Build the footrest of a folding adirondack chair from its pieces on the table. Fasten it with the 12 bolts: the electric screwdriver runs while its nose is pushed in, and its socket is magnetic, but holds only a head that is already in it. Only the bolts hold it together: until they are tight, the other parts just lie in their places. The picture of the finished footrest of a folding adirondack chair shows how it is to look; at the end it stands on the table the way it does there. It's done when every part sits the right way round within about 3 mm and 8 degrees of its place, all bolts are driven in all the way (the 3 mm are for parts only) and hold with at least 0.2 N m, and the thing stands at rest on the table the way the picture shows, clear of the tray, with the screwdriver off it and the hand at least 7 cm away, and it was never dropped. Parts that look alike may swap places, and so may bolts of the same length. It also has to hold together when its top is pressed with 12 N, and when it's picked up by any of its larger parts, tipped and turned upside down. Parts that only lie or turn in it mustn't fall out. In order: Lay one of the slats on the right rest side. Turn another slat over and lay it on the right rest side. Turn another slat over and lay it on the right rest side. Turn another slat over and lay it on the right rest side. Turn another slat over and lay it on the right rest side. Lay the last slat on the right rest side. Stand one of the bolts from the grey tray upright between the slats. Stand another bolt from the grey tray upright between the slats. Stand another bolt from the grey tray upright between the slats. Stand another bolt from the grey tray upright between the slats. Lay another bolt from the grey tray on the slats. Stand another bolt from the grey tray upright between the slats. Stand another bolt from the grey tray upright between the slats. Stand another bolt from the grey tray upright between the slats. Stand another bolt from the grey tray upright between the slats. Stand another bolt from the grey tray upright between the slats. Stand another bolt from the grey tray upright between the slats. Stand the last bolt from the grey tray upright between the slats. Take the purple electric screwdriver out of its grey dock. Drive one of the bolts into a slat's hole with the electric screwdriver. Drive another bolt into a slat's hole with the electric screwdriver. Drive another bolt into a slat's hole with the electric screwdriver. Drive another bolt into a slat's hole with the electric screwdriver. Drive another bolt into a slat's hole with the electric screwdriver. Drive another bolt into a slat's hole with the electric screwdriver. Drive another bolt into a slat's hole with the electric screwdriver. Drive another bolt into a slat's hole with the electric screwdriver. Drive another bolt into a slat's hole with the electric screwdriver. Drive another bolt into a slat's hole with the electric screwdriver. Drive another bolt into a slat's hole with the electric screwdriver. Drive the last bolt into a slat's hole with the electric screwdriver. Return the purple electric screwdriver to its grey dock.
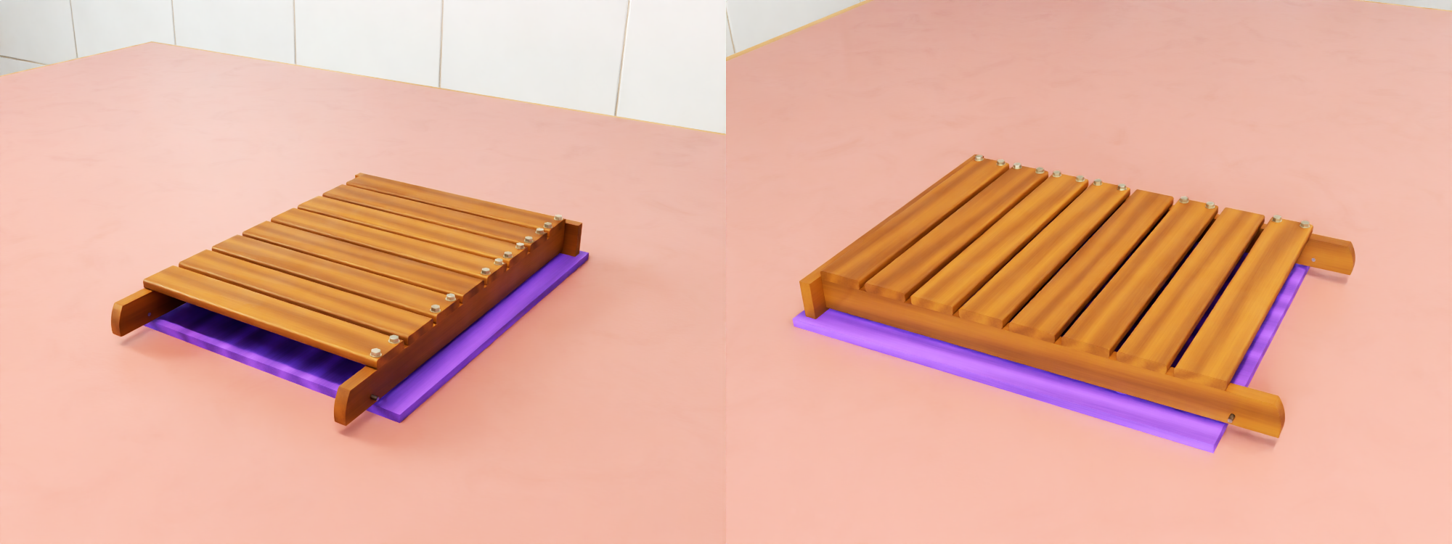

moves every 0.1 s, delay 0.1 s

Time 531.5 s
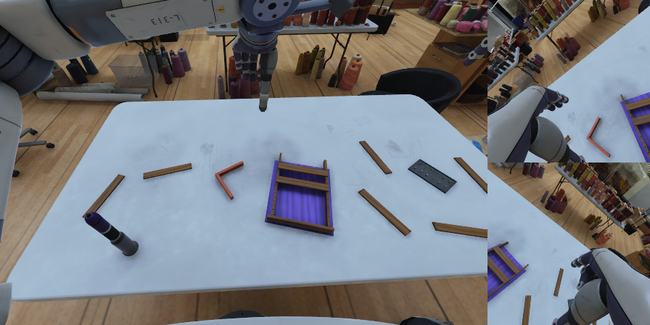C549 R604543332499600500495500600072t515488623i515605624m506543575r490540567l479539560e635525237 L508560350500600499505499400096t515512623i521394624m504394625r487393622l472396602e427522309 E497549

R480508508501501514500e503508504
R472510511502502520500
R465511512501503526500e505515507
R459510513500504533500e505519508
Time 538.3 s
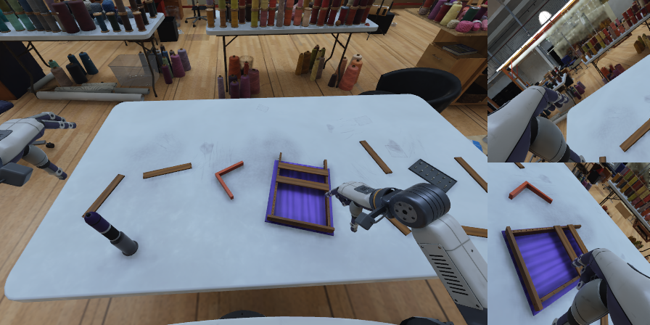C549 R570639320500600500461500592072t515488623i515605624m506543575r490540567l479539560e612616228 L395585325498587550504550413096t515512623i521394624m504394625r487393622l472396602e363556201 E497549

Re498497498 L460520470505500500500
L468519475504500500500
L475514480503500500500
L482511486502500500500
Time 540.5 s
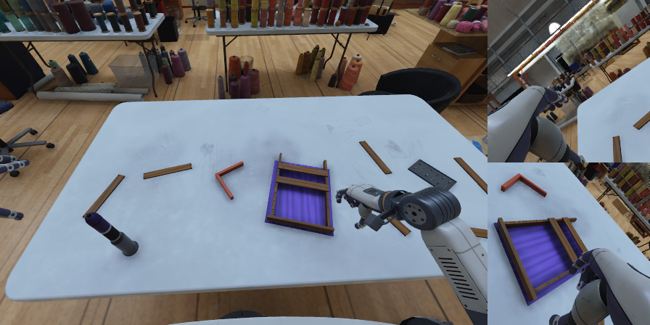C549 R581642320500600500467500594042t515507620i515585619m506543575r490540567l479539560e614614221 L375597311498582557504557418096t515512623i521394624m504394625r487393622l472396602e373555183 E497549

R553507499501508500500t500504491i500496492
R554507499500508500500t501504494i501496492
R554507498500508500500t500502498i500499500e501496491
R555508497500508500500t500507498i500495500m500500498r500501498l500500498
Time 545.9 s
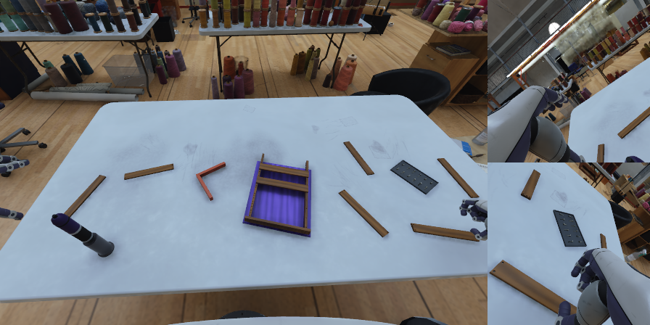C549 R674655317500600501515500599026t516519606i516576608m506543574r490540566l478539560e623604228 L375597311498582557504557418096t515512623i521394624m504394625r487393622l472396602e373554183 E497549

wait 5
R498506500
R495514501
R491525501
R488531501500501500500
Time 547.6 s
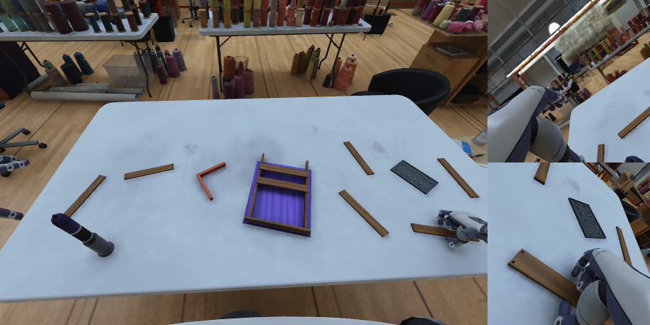C549 R668673317500600500516500599026t516519606i516576608m506543574r490540566l478539560e618611230 L375597311498582557504557418096t515512623i521394624m504394625r487393622l472396602e373554183 E497549

R500501500
hold
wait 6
R500501500
hold
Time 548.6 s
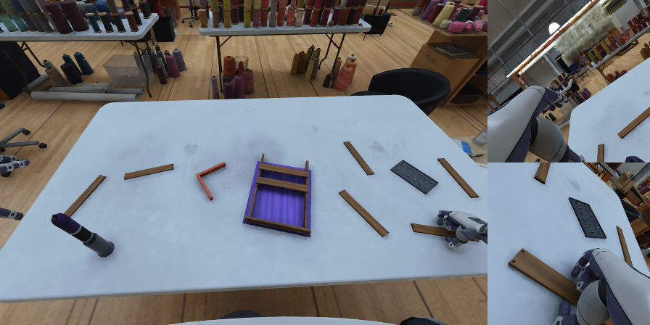C549 R668673317500600500516500599026t516519606i516576608m506543574r490540566l478539560e618611230 L375597311498582557504557418096t515512623i521394624m504394625r487393622l472396602e373554183 E497549

R500502500
R500502500
hold
R500502500t501504500i501495500
hold
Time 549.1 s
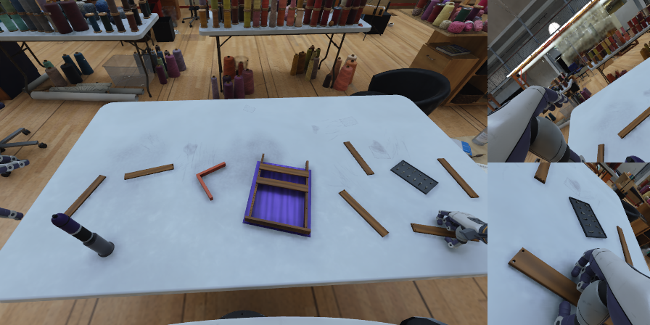C549 R669674318500600501516499599026t516519606i516576608m506543574r490540566l478539560e618611230 L375597311498582557504557418096t515512623i521394624m504394625r487393622l472396602e373554183 E497549

hold
Rt500501500i500499500
Rt500503499i501496499m500500498r500501498l501500498
Rt500507498i501492497m500500497r500500497
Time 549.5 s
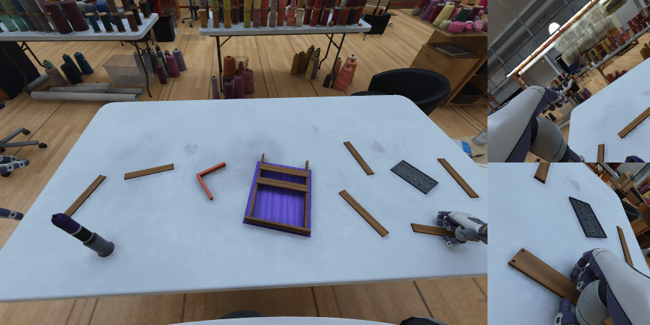C549 R669674318500600501516499599020t517522606i517572607m506543574r490540566l478539560e618611230 L375597311498582557504557418096t515512623i521394624m504394625r487393622l472396602e373554183 E497549

Rt500509498i501491497m500500497r500500497l501500497
R500500500i501494499m500500497r500500497
Rt500502500i500499501m500500497r500500497l501501497
R500501500t500498500i499502501m500500497r500500497
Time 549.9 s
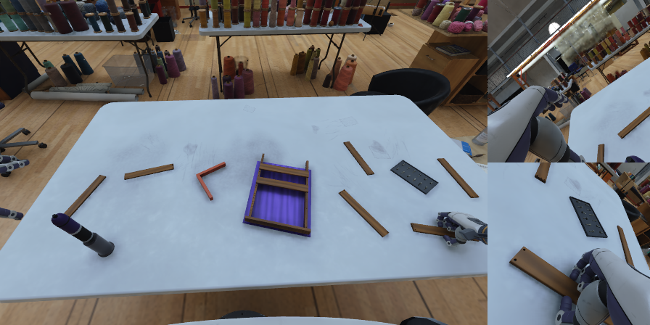C549 R668674317500600500516500599015t517526606i518568607m506544569r490540562l479540556e618611230 L375597311498582557504557418096t515512623i521394624m504394625r487393622l472396602e373554183 E497549

Rr500501499l500501499
Rm500500501r500501501l500500501
Ri500501501m500500503r500501503l500499503
R500502500m500500504r500500503
Rm500500503
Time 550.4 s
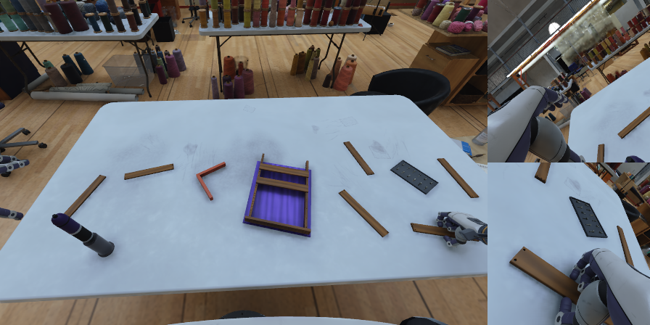C549 R668674317500600501516499599017t517524606i517568607m506543571r490541563l479539557e618611230 L375597311498582557504557418096t515512623i521394624m504394625r487393622l472396602e373554183 E497549

Rr500500501l500500501
Rt500502500i500499500
Rt501505499i501496499m500500498r500500499l500500499
R500501500t501509498i501493498m500500497r500500497l501500498
Ri501493498m500500497
R500501500t501509498i501492498m500500497r500500497l501501498
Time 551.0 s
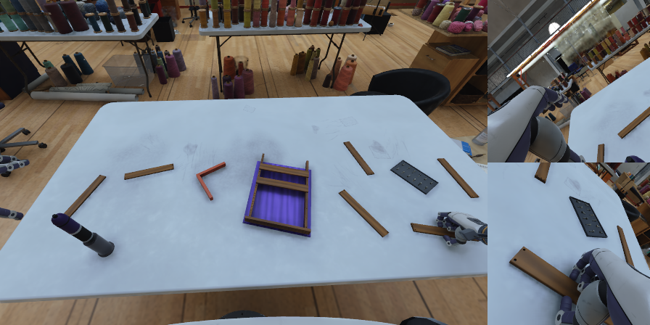C549 R668674317500600500516500599015t517526606i518567607m506543570r490541562l479539556e618611230 L375597311498582557504557418096t515512623i521394624m504394625r487393622l472396602e373554183 E497549

Rm500500497r500500497l500500498
Rt501509497i501491497m500500497l500500498
Rm500500497r500501497l500500498
Rm500500497l500501498
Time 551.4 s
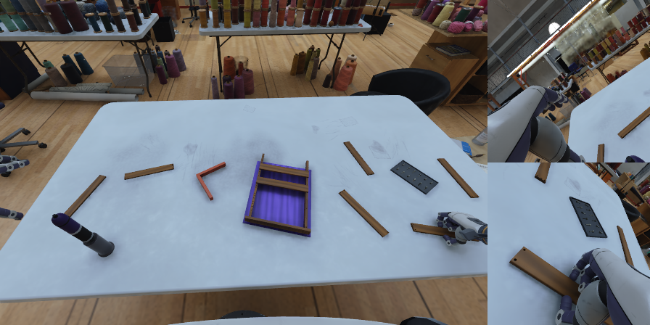C549 R668674317500600501516500599014t517526606i517567607m506544566r490541559l479540554e618611230 L375597311498582557504557418096t515512623i521394624m504394625r487393622l472396602e373554183 E497549

Rm500501498l500501498
Rm500501498r499501498
Rl500501499
Rr499501499l500501499
Rr500501499
hold
R500497500
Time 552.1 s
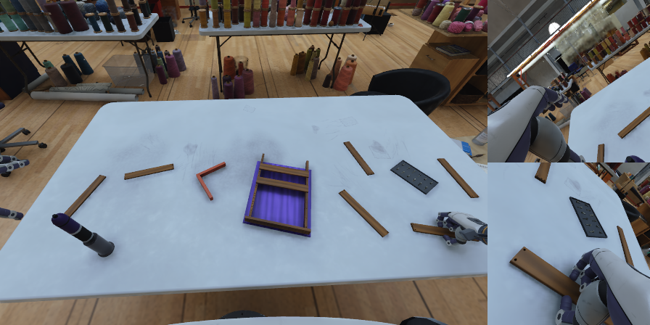C549 R668674317500600501516499599015t517527606i517567607m506545563r490543556l478542551e618611230 L375597311498582557504557418096t515512623i521394624m504394625r487393622l472396602e373554183 E497549

R500489500
R500478501
R499468501
R493467502
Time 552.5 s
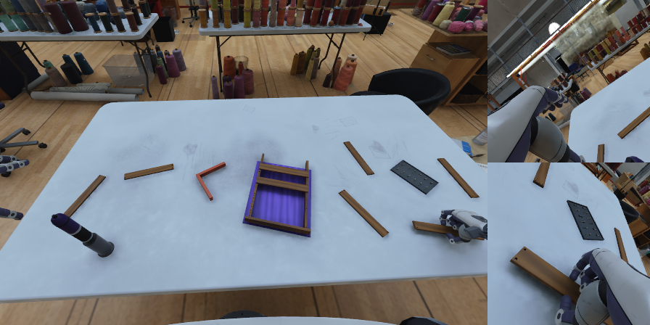C549 R668667317500600500516500599014t517527606i517567607m506545563r490543556l478542551e619609228 L375597311498582557504557418096t515512623i521394624m504394625r487393622l472396602e373554183 E497549

R484473504e500498491
R471482507
R457491512500501501500t500508497
R447497514
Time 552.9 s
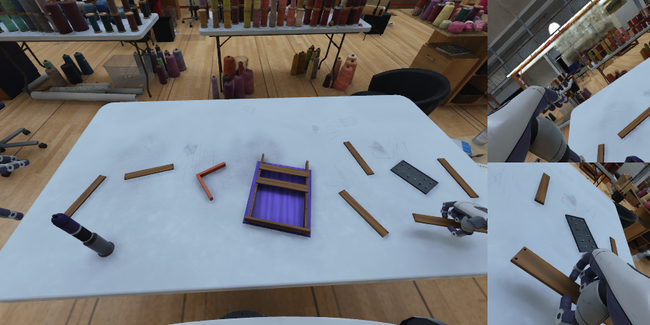C549 R658659320500600500517500599014t517527606i517567608m506545563r490543556l478542551e618610224 L375597311498582557504557418096t515512623i521394624m504394625r487393622l472396602e373555183 E497549

R443499513
R443499512
R443500513
R444501514500501500500
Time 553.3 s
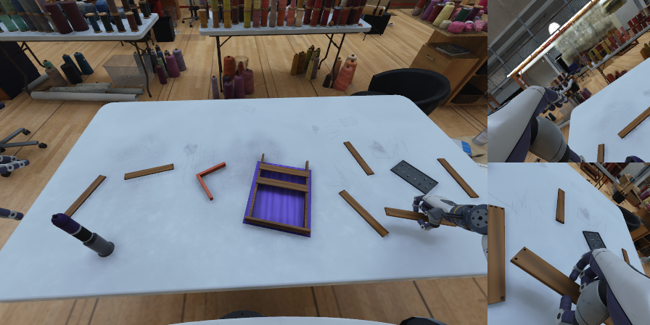C549 R638659324500600500517500599014t517527606i517567608m506545563r490543556l478542551e614614222 L375597311498582557504557418096t515512623i521394624m504394625r487393622l472396602e373555183 E497549

R444502515
R444502515
R443500515
R443499514
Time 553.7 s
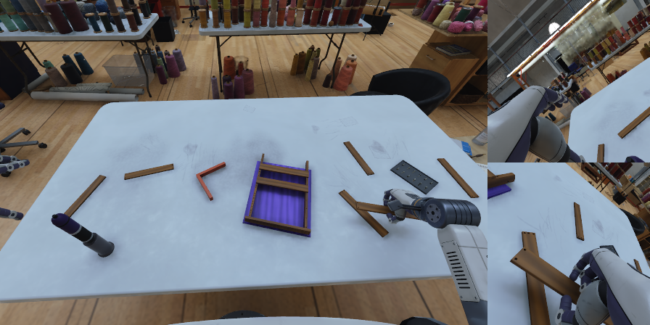C549 R613659331500600500518500598014t517527606i517567608m506545563r490543556l478542551e605622225 L375597311498582557504557418096t515512623i521394624m504394625r487393622l472396602e373555183 E497549

R444499514499500501500
R444500514
R442500515500501500500
R442500514
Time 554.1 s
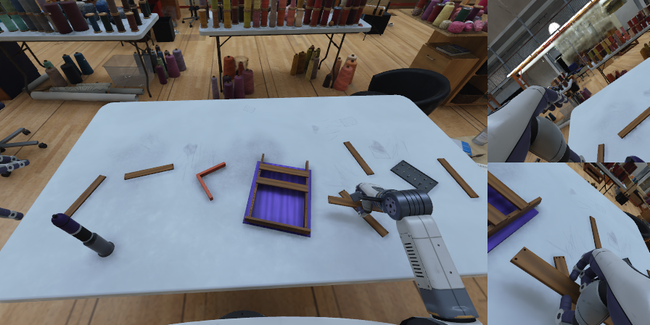C549 R593659336499600499518501598014t517527606i517567608m506545563r490543556l478542551e598627230 L375597311498582557504557418096t515512623i521394624m504394625r487393622l472396602e373555183 E497549

R442500514
R443500514
R445500514
R445500514500501501500
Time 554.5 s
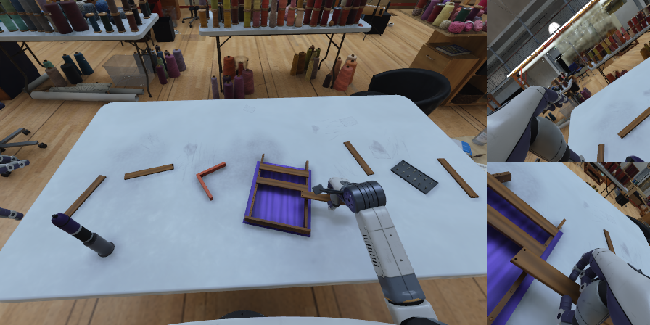C549 R571659341500600500519500598014t517527606i517567608m506545563r490543556l478542551e586633239 L375597311498582557504557418096t515512623i521394624m504394625r487393622l472396602e373555183 E497549

R444500514
R444500514t499508498e471505524
R447500514e482501527
R455500513e493497527
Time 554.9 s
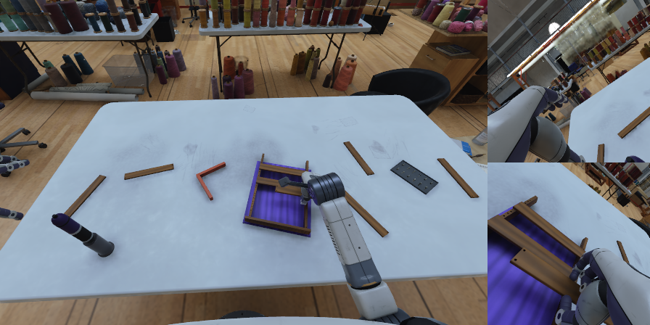C549 R546659347499600500520500598014t516527606i517567608m506545563r490543556l478542551e572636250 L375597311498582557504557418096t515512623i521394624m504394625r487393622l472396602e373554183 E497549

R464500510500501500500t500508497i502490496e498495525
R474500507e501495520
R483500504e502496514
R490500502
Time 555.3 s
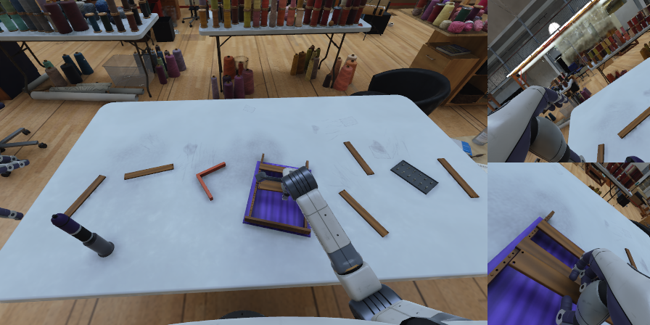C549 R535659350500600500521500598014t516527606i518567608m506545563r490543556l478542551e571635257 L375597311498582557504557418096t515512623i521394624m504394625r487393622l472396602e373554183 E497549

R494500501
R497500501
Rt501508497
hold
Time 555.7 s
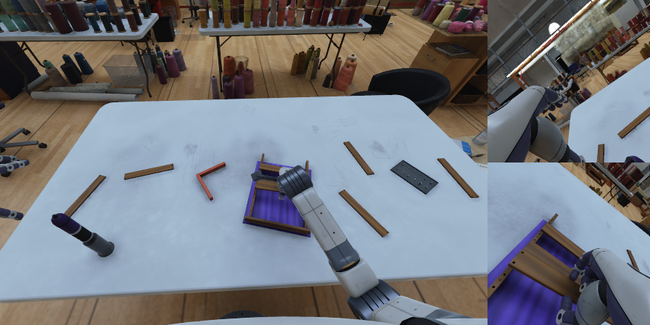C549 R533659351499600500521500598014t516527606i518567608m506545563r490543556l478542551e571635259 L375597311498582557504557418096t515512623i521394624m504394625r487393622l472396602e373554183 E497549

hold
hold
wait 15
R500504502500500502500
R501507504501500504500
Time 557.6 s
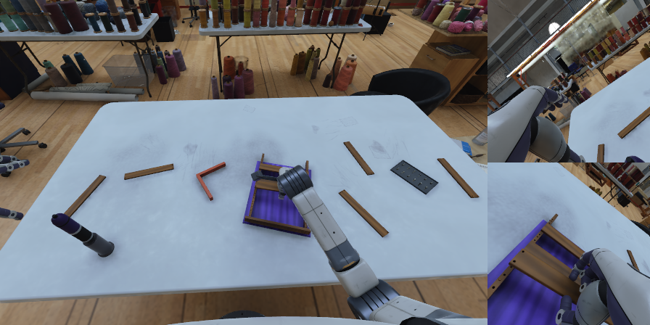C549 R533659351499600500521500598014t517527606i518567608m506545563r490543556l478542551e571635259 L375597311498582557504557418096t515512623i521394624m504394625r487393622l472396602e373554183 E497549

R502510504501500505500i501491495
R502510503
R501510501
R500508501
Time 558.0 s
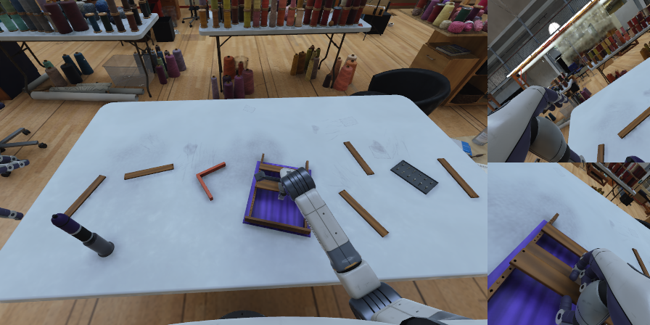C549 R533663353494600501521501598014t517527606i517567607m506545563r490543556l478542551e571635258 L375597311498582557504557418096t515512623i521394624m504394625r487393622l472396602e373554183 E497549

R500506500
R500503500
hold
R500501500
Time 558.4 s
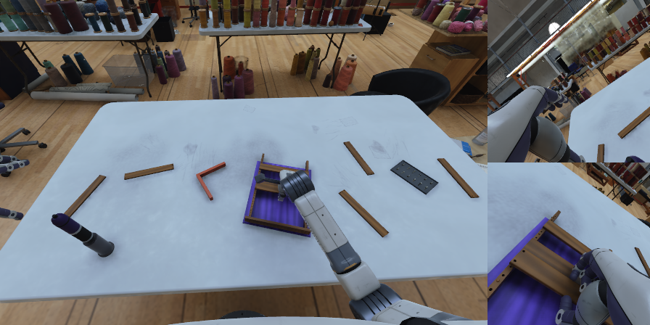C549 R533665353494600501521500598014t517527606i517567607m506545563r490543556l478542551e571635257 L375597311498582557504557418096t515512623i521394624m504394625r487393622l472396602e373554183 E497549

hold
hold
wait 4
Rt500507498i502492497
R499501500t499505498i501494497m500501500
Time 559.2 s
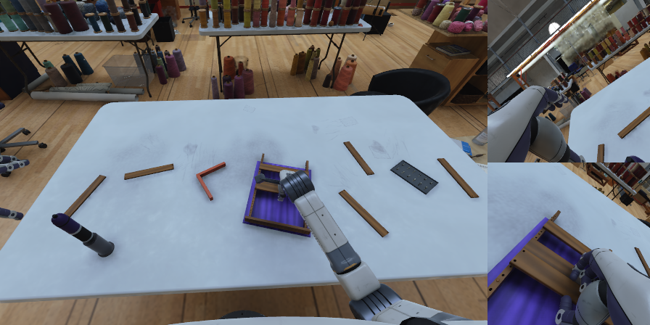C549 R533665353494600501521500598014t517527606i517567607m506545563r490543556l478542551e571635257 L375597311498582557504557418096t515512623i521394624m504394625r487393622l472396602e373555183 E497549

Rt500503499i501495498
Rt499502499i500496499
Ri501497499m500500501r500500501
Rt500501500i500499500m500499500r500500501
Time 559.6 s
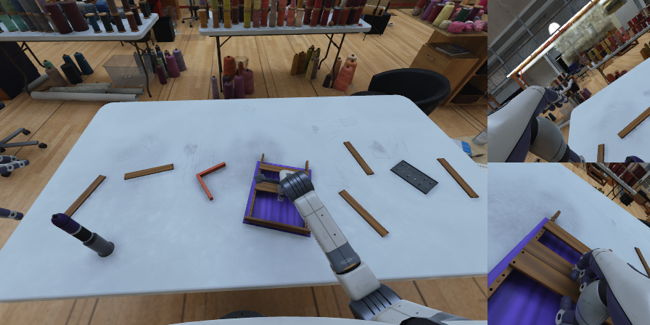C549 R533665353494600501521500598015t517526607i517567607m506545563r490543556l478542551e571635257 L375597311498582557504557418096t515512623i521394624m504394625r487393622l472396602e373554183 E497549

Rt500499500i500501500r500500499
Rt500497500i500503500m500500499r500500499
Rt500495501i500505500
R500500501t500496500m500500502r500499502l500499501
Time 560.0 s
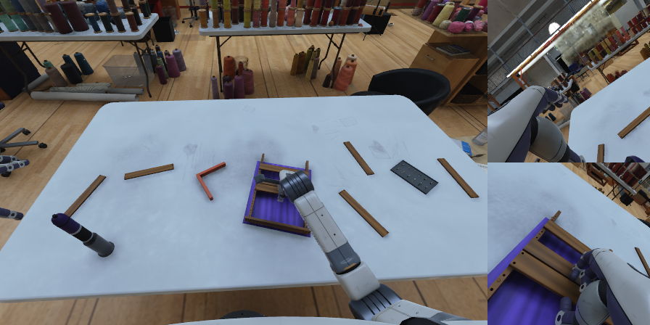C549 R533665353494600501521500598019t516523607i518569606m506545562r490543555l478542551e571635257 L375597311498582557504557418096t515512623i521394624m504394625r487393622l472396602e373555183 E497549

Ri499503501
hold
R500500500
hold
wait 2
